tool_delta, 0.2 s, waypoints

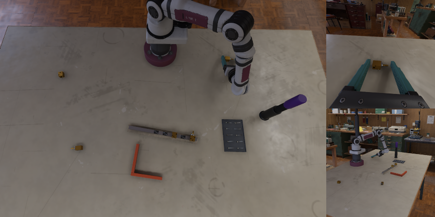R 354 762 514, 9 45 89, 99 0 -11, 60. Camera 781, 1 95 30, 100 -1 0

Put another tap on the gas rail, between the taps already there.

R498500500500500500500
